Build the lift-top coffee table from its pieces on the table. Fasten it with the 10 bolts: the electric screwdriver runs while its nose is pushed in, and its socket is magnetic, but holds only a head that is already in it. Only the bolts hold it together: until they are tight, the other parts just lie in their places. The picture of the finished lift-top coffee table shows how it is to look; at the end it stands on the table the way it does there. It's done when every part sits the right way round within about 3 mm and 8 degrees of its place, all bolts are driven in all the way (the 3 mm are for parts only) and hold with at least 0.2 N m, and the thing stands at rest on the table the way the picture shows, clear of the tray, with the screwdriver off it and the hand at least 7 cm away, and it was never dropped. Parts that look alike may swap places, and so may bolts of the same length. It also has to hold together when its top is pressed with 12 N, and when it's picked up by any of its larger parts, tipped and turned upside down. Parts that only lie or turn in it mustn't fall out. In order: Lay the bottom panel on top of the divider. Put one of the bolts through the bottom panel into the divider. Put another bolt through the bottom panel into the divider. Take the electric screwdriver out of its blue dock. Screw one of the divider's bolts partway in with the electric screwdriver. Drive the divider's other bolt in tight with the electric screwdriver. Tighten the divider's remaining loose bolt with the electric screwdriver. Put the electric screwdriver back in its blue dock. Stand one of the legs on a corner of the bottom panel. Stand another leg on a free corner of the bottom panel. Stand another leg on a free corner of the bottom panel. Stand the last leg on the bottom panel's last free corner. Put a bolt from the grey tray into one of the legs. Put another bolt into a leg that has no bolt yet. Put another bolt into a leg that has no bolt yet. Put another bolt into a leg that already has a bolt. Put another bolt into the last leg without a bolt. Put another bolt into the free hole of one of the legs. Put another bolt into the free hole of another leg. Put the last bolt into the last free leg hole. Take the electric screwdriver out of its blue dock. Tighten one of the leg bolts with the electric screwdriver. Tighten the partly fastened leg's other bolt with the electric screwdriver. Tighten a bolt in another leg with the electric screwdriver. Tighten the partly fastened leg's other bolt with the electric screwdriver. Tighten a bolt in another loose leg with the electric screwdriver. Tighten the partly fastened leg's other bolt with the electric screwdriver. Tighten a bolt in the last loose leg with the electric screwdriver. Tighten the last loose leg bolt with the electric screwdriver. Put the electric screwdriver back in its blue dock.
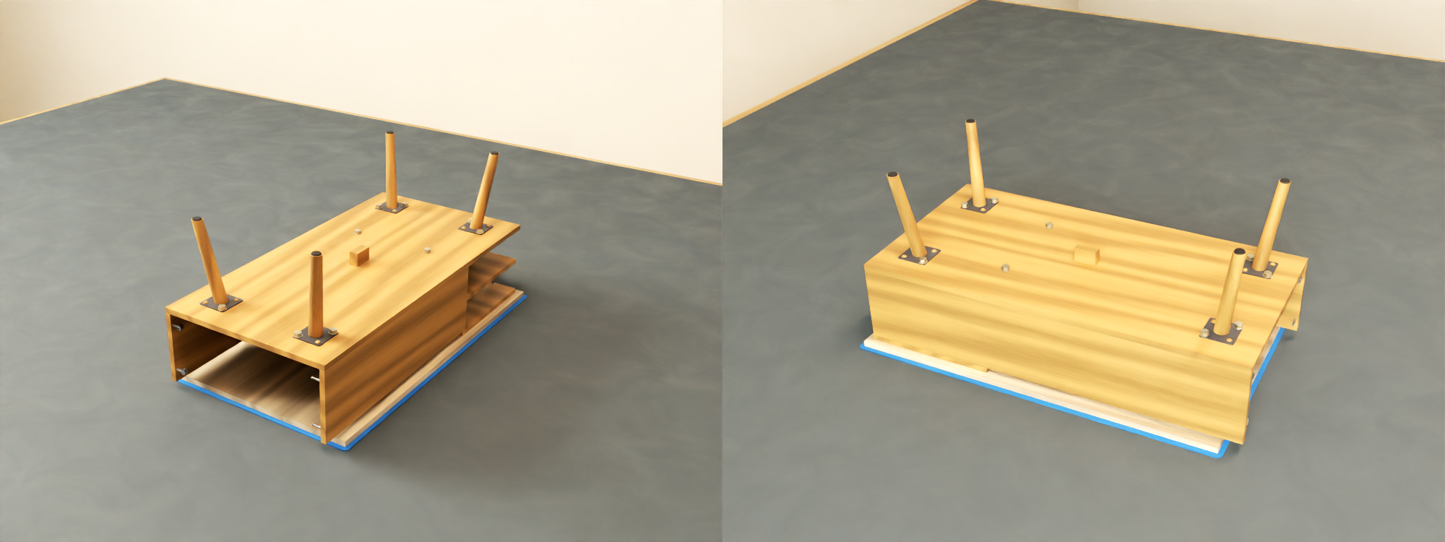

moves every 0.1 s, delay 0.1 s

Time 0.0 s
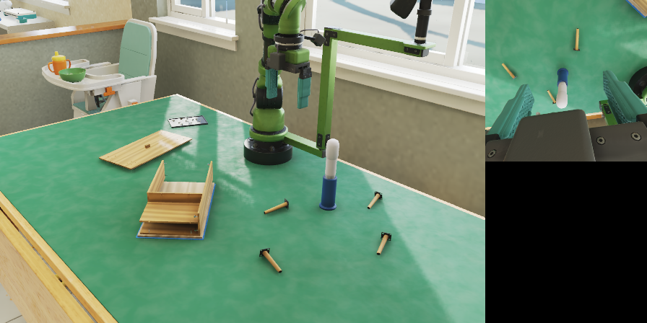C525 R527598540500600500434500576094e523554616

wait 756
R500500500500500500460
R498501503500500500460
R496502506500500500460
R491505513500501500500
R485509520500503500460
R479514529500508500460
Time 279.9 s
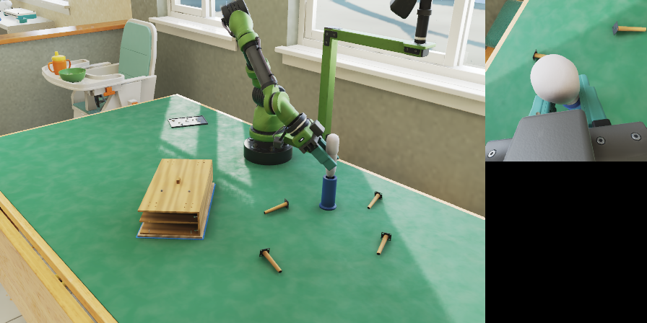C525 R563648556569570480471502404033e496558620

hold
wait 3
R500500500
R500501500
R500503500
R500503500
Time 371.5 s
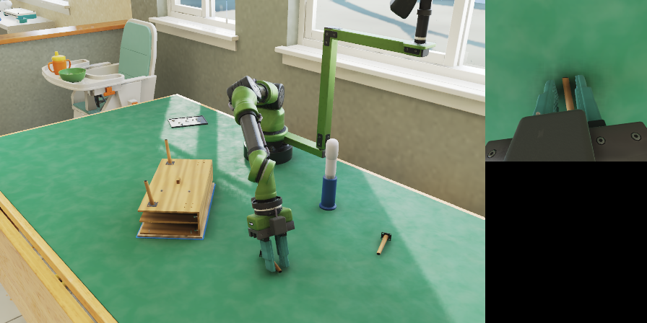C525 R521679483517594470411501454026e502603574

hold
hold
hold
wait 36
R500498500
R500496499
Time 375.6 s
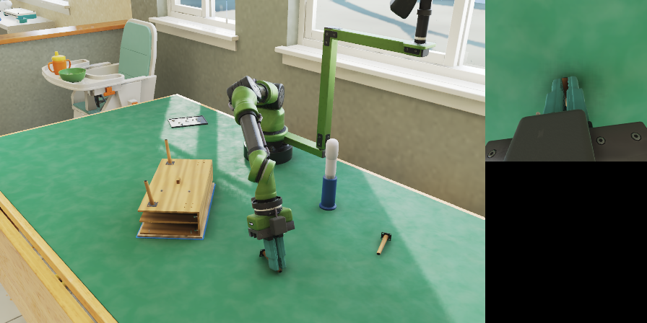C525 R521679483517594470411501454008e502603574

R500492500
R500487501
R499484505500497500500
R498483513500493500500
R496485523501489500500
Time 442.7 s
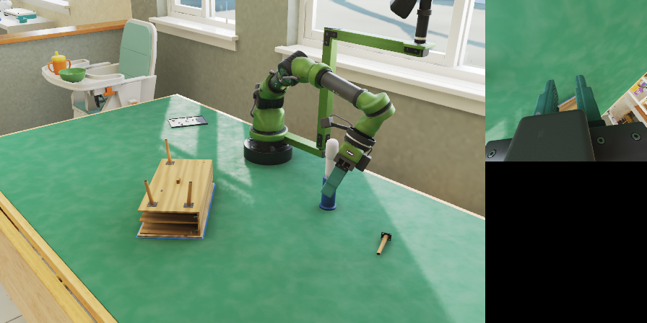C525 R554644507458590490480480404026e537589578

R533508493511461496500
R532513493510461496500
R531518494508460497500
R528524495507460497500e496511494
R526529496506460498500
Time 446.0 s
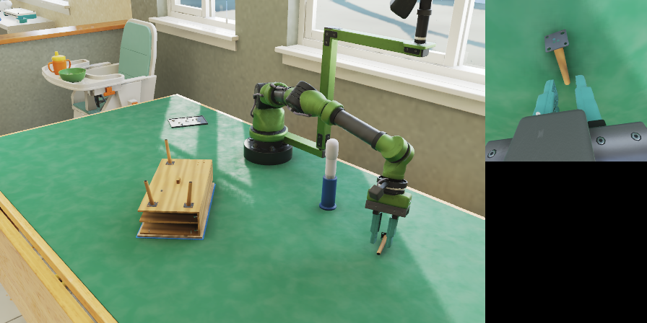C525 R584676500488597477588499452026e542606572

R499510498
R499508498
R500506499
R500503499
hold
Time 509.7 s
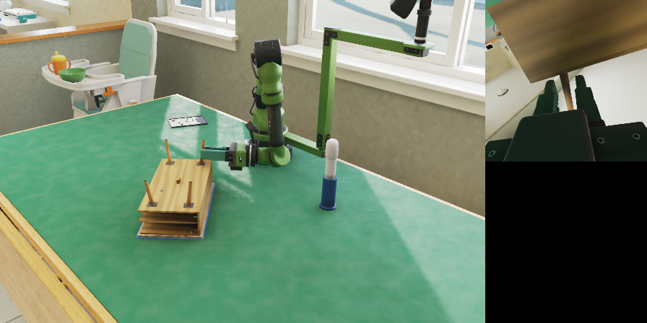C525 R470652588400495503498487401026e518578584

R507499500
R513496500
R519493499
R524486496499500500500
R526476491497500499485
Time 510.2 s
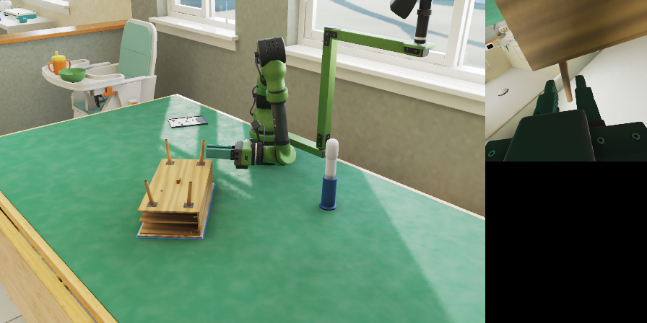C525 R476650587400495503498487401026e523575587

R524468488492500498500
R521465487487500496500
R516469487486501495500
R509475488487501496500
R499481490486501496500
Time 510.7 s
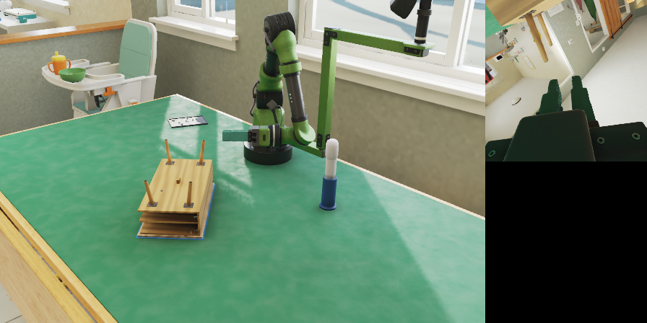C525 R487634581400503504495469405011e526560604

R487486491484502496500
R473494494477504493500
R461501497469506490500
R455506504464508489500
R453510513462510489500
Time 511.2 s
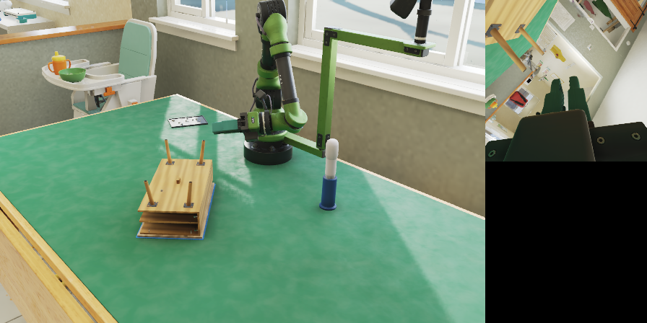C525 R475630578402518507482434427011e518554616

R455510522462513489500
R457508527462515489500
R459507531463517489500
R460507535464519490500
R462507537465521490500
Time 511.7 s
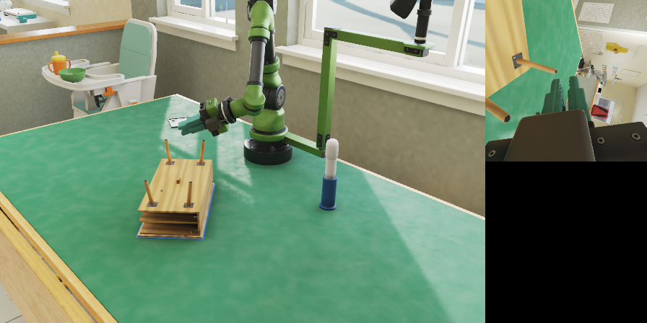C525 R451635591411543511456410494011e517550634

R464507539467523491500
R466507541469525491500
R469507543470526492500
R473507545471528493500
R477509548473529493500
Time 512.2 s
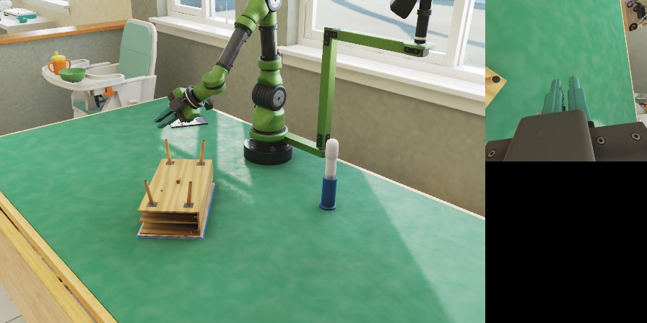C525 R432638613426565516458436564011e519549641

R480510550475530493500
R485510551477532494500
R489510552479533494500
R493511552480534495500
R497510549483534496500
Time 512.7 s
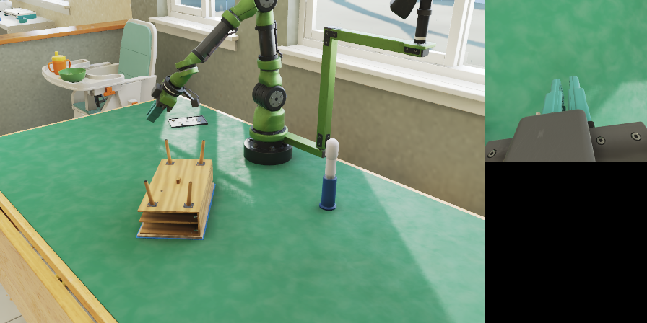C525 R424644640446581522503476597011e514549642

R501509546486532496500
R504509544488531496500
R505509542489530497500
R506509541491529498500
R507509540493529498500
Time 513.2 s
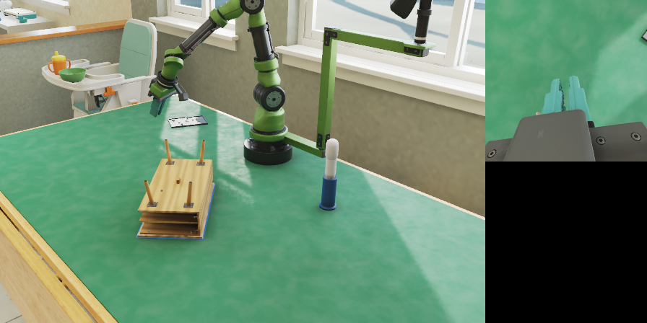C525 R425649664466590526557497582011e506551643

R507508538494528498500
R506507536495528498500
R508506535496528498500
R510506534497527499500
R512507534499526499500e485506507
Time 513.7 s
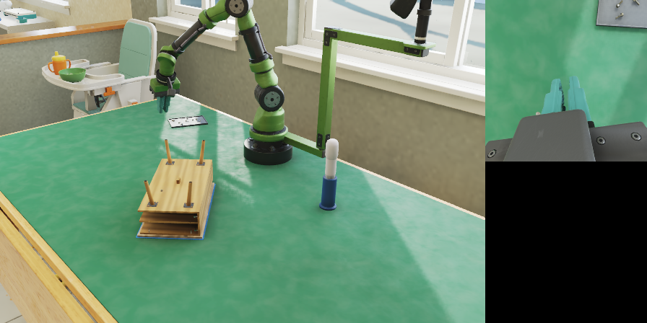C525 R429653684485594530591501543011e496554644

R513508534500525499500
R513508533500523500500
R514509533500521500500
R513513538501519499500
R510519543501516499500
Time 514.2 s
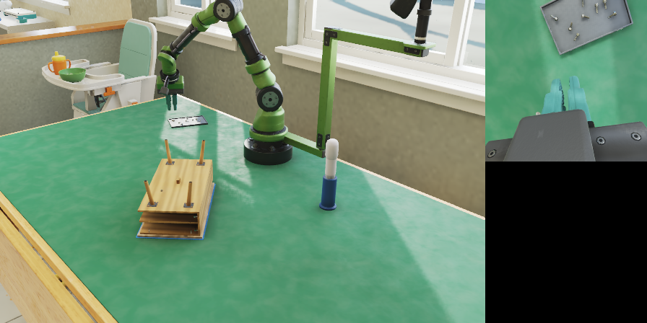C525 R436657702500595533600500500011e486558648

R506523543501510500500
R501525540501504500500
R498523530
R498519519
R499514508
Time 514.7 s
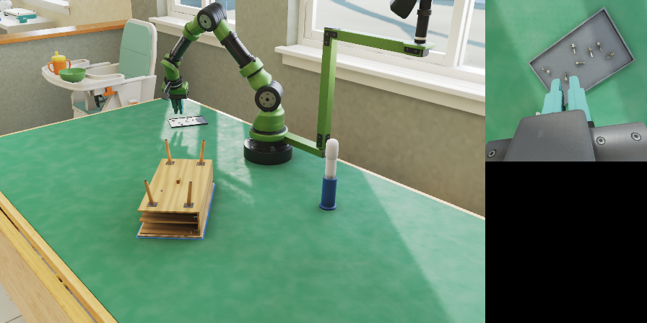C525 R438670722505594533599499487011e475567658

R500512502
R500507500
R500503500
hold
hold
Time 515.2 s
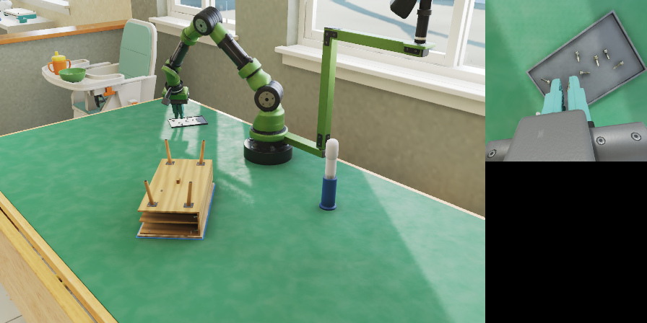C525 R437674724505594534599500488011e473569659

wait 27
R500503500500501500500
R501505500
R501506500500502500500
R501506500
R500506500500502501500
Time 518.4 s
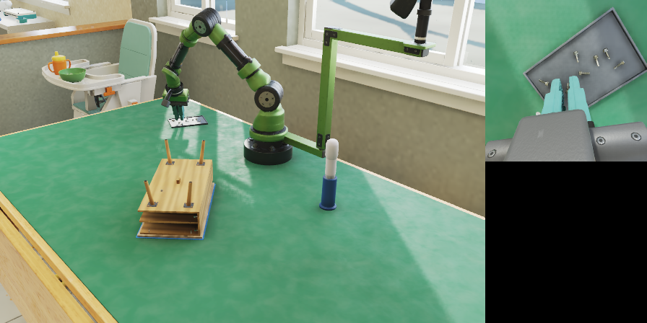C525 R438676724505594534599500485011e472570659

R500505500
R500504500
hold
R500502500
hold
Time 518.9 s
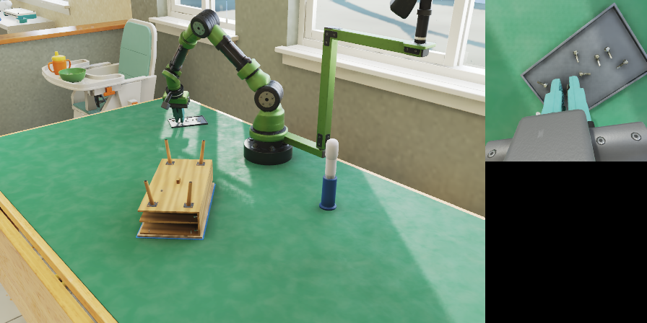C525 R438678724505594534599500484011e471571660

R500502500
hold
hold
R500500500500500500489
hold
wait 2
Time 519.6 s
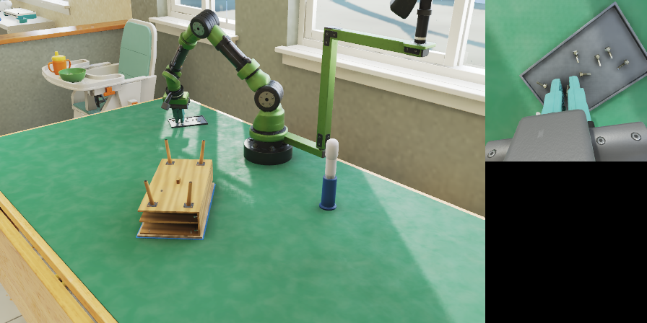C525 R438679724505594533599500484008e471571660

hold
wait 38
R500499500
R500496500
R500491499
R500485497
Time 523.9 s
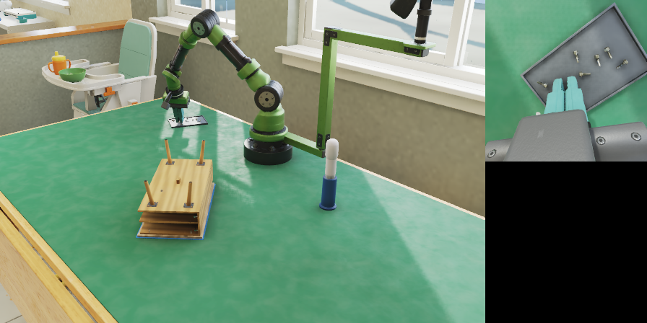C525 R438677723505594533599500484006e471570659

R502479491500499499500
R505471481499497499500
R506466471498494499500
R506463465497491499500
R505465460497487498500
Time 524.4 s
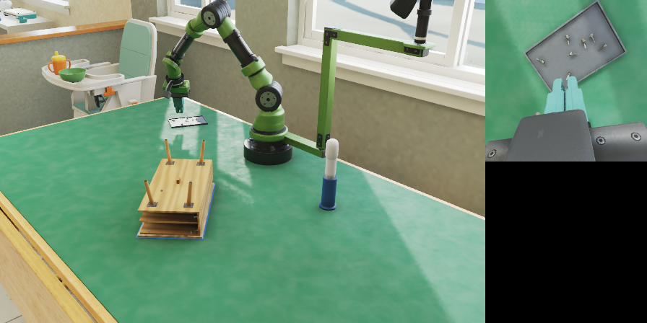C525 R440661712503595532600499493006e484559651

R504469455496484497500
R502475451496481497500
R499482447496480498500
R497490445496481499500
R496496445496481499500
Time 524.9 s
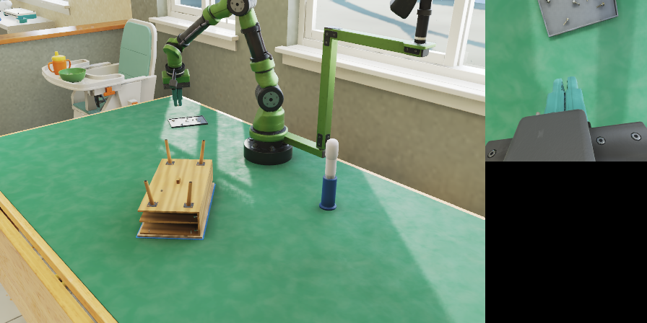C525 R440649685496597526596497526006e503551645

R496499445496480499500
R497500445497481499500
R499500445497481500500
R500500445497481500500
R500501445497481501500
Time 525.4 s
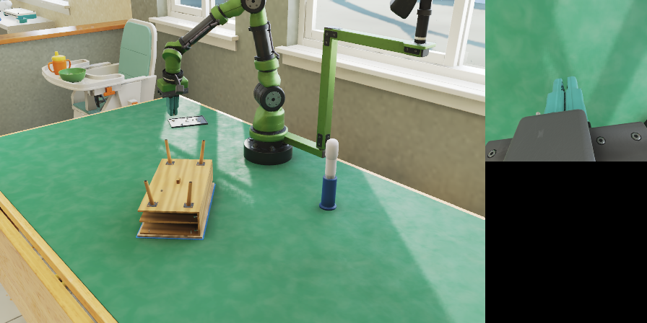C525 R439648656489598518581498559006e511550643

R502501445498481501500
R504500445498481501500
R505499446499481501500
R508500447499481502500
R510500448499481502500
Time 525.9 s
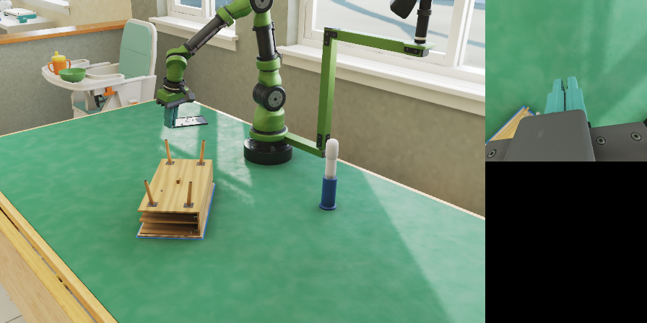C525 R442649627482598511555501583006e514549641

R513501448499481502500
R516501448500481502500
R521501449500481503500
R524500452500481503500
R527499453500481503500
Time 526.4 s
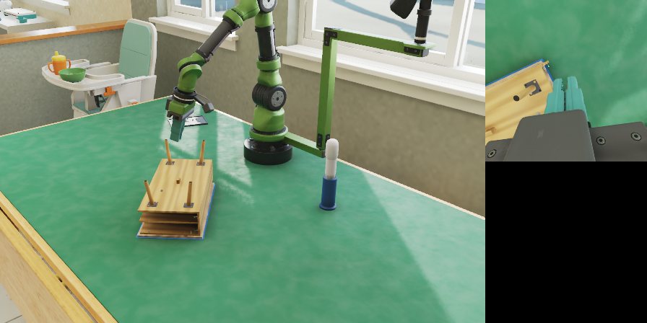C525 R451649599474597503523503597006e516549639

R527500454501482503500
R525502453501482504500
R523504452501483504500
R520507452501486503500
R517510453501490502500
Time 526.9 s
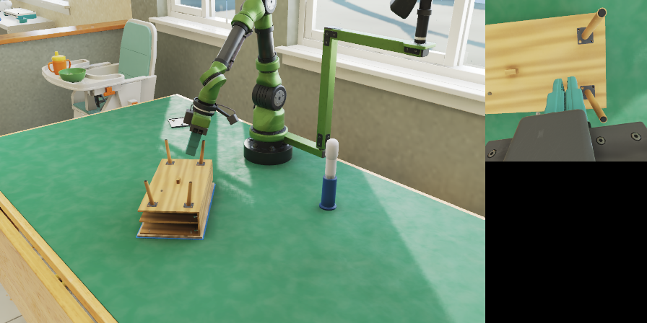C525 R464650574468595497491501600006e513551631

R513511457500493502500
R510510466500496501500
R506510477
R503512489499499500500
R501512496
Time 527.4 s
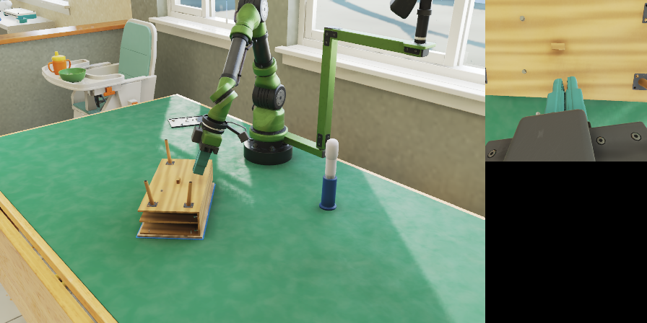C525 R469656558467594495484500599006e508555619

R500510500500500500500e494503496
R499507500
R499504500
R500502500500500500514
R500501500500500500505
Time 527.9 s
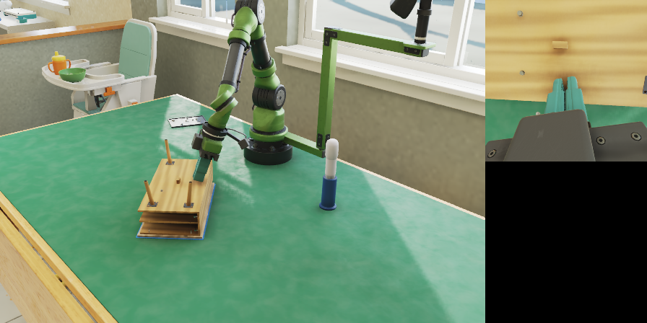C525 R469660558467594495484500599006e506556618

hold
hold
R500499500500501503500
R500497501500502509500
R500497501499503515500
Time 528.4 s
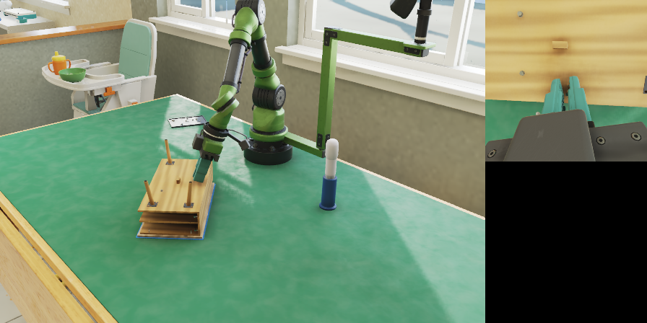C525 R469659558461592495486499599011e508555617

R500498500499503518500
R501498500499504518500
R501498500499504519500
R501499501499504519500
R501499501499504519500
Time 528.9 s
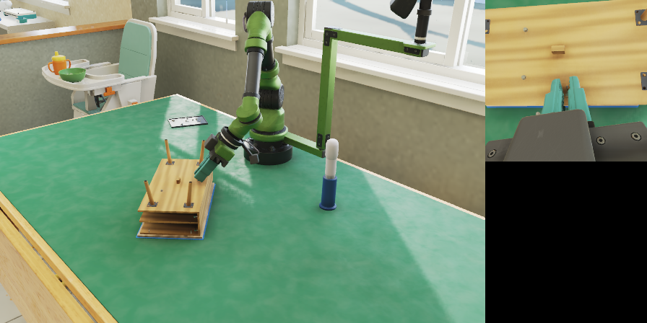C525 R469659558433574498493497600011e515557610

R501498500498504519500
R502498500498504520500
R502498500499504520500
R502499500499504519500
R501499500499504518500
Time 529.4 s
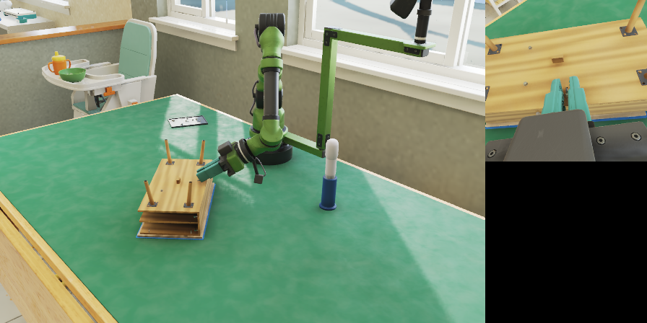C525 R470658559411545502501498600011e523565597

R501499500499504517500
R501500500500503513500e506517481
R500502500500501507500
R500502501500500502489e495503496
R500501500
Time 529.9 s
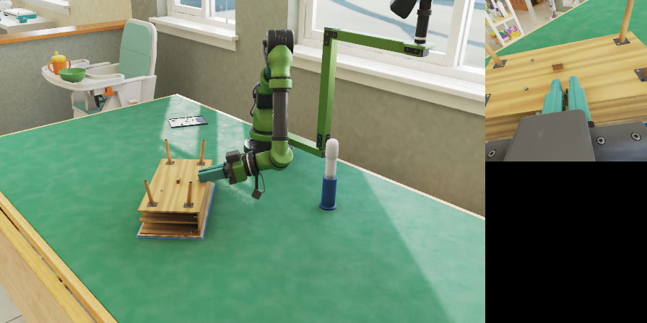C525 R471658559404527505506500600011e525572589

hold
hold
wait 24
R500499501
R500497501
R500494501
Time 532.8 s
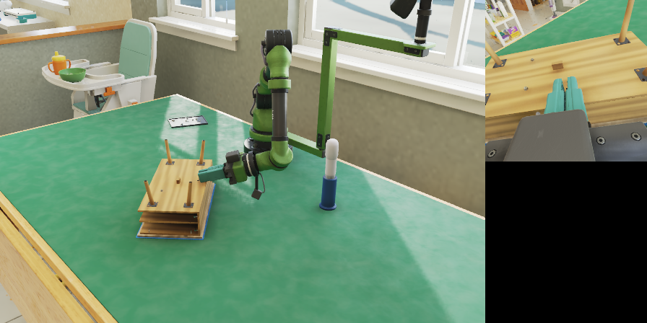C525 R470658559404528505506500600006e525572590

R499491503498501499500
R496489507494502496500
R492489513485505490500
R490490517476509485500
R488491519471512482500
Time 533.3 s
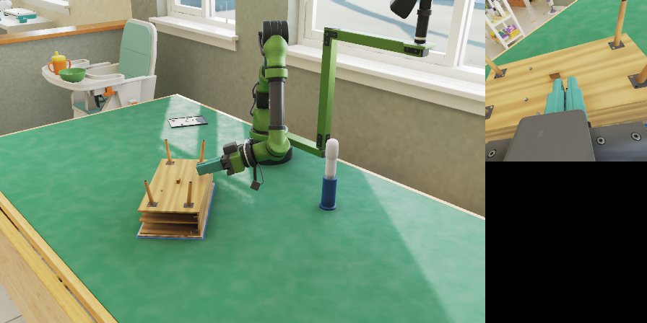C525 R468653563408538505512515598006e520562601

R488494520470514481500
R489496520471517481500
R490498520473519480500
R490500521474521480500
R491500520476523479500
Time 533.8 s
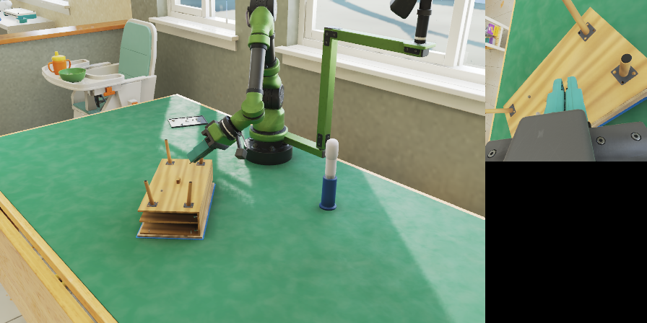C525 R462650573428570501551551570006e516552625

R491501520478524479500
R490501520480525479500
R491502521482527479500
R491502520484528479500
R491502519486529478500
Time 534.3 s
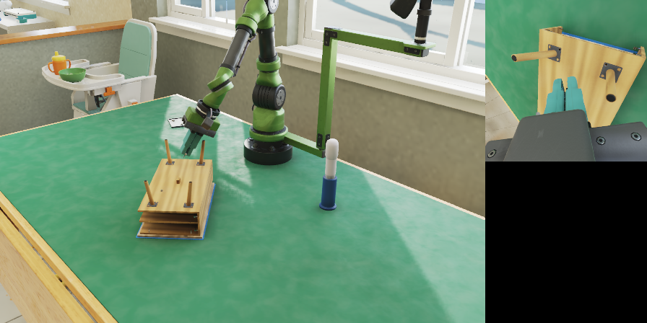C525 R457651584460591497590540516006e516550636

R491502518488530478500
R491503518491530478500
R491505517493526480500
R492507512496517487500
R493508505499508494500
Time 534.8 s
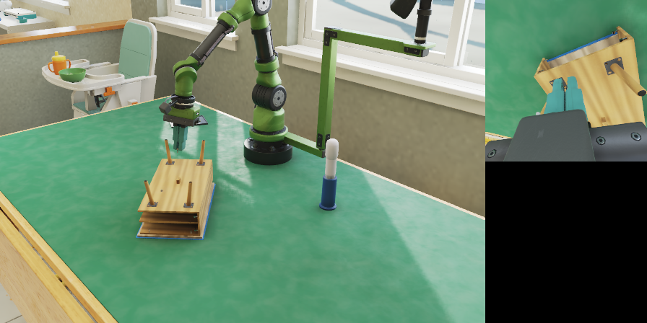C525 R452652594494599491593503463006e508551634

R495510498
R496510495
R498507494
R499504496
hold
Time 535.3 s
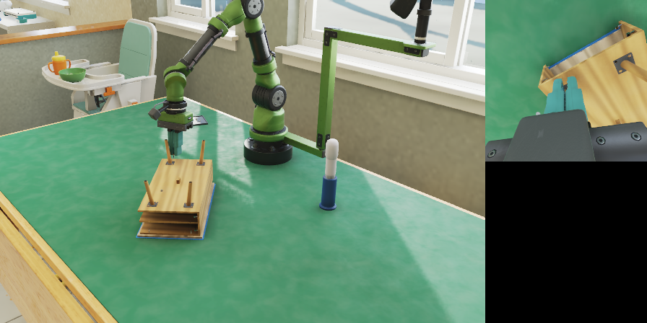C525 R450657593496600491591500459006e504552630

hold
hold
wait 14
R499501500499500499500
R499502500498500497500
R500503500498500497500
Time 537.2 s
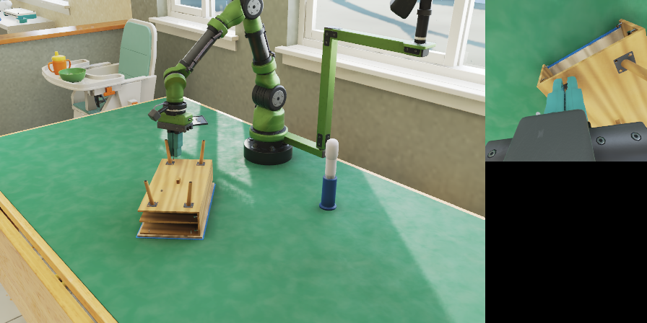C525 R450657592497599490591499460006e503553630

R500503499498500497500
R500503500499500498500
R500503500
hold
R501501500
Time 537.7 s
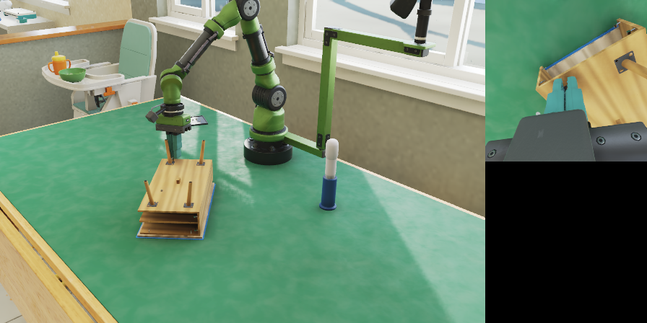C525 R450659592501599488591494459006e502553629

R501501500
R501501500
hold
R501501501
hold
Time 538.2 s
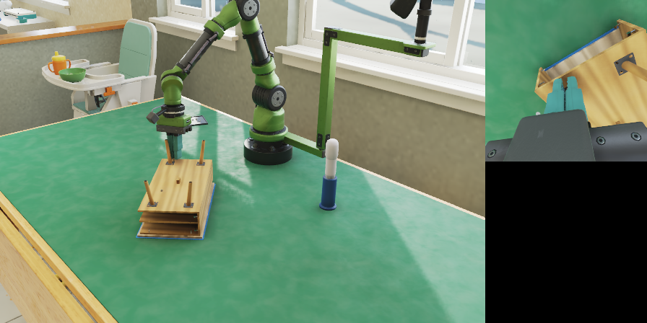C525 R450659592501599488591495460006e502553629

R500502501
R500503500
R500503500
R500503501
R500503501
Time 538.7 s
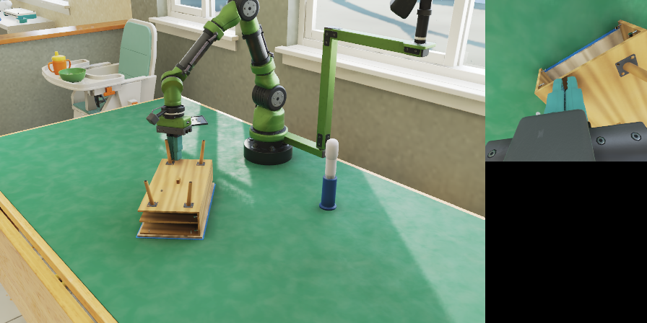C525 R450660592501599488591494460006e501554629

R501503501
R501503501
hold
R500500501
hold
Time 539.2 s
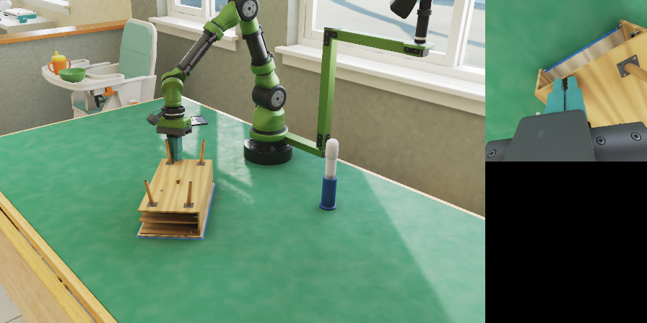C525 R450661592501599488591494460006e501554629

hold
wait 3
R501500501500500500514
R501500501501500500505
hold
hold
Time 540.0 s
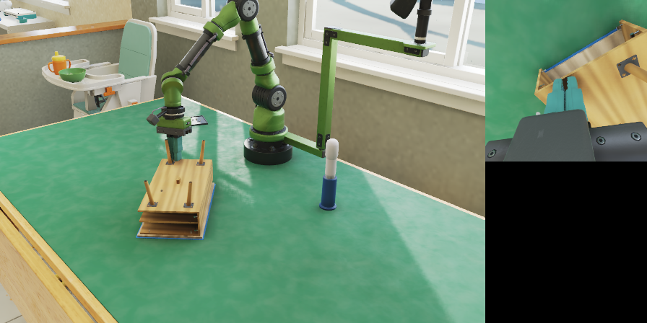C525 R450661593501599489591495460013e501554629

hold
hold
hold
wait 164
R500499501
R501497503
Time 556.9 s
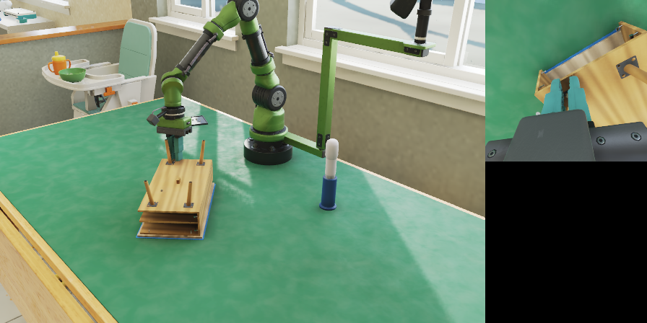C525 R450661593501599489591495460011e501554629

R502494505
R503491508
R504490513500501499500
R503495524499503499500
R503500534499505498500
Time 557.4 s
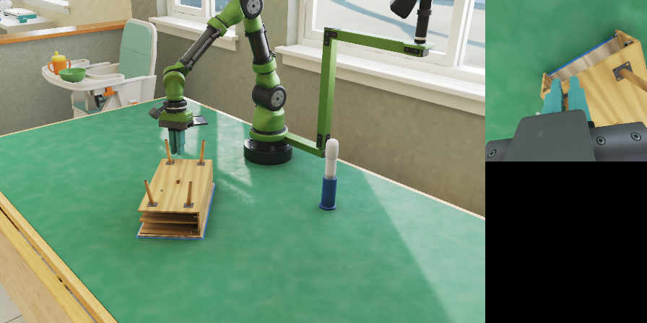C525 R451657599501599488590494458011e505552633

R502504544499510496500
R502506549499516494500
R501506551500520492500
R501505551500521491500
R501506552500522491500
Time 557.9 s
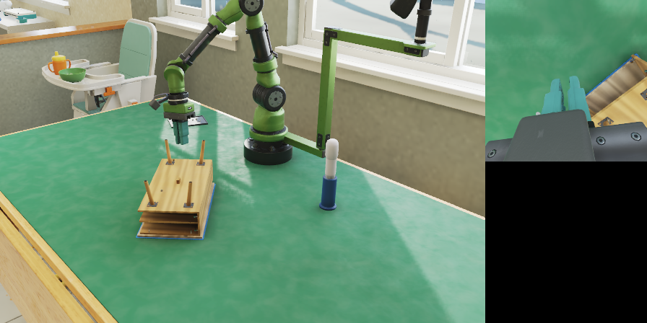C525 R452659625509598485573483434011e505551639

R501506553501522490500
R501507553501522490500
R503507553502522490500
R505506553503523490500
R506505554503522490500
